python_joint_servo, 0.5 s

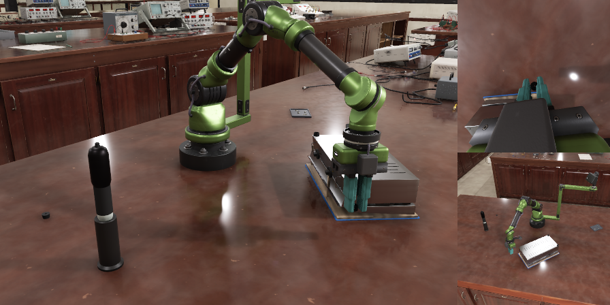R joints 16 44 2 75 -22 68 14, 513 -141 77, 4 -4 -100, -71 -71 0, 16. Camera 789 -906 479, -58 74 -35, 79 62 0
arm.servo_j([0.273, 0.769, 0.030, 1.306, -0.390, 1.193, 0.238])
arm.gripper.move(0.016)

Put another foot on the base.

arm.servo_j([0.051, 0.808, 0.009, 1.075, -0.473, 1.410, 0.361])
arm.gripper.move(0.013)
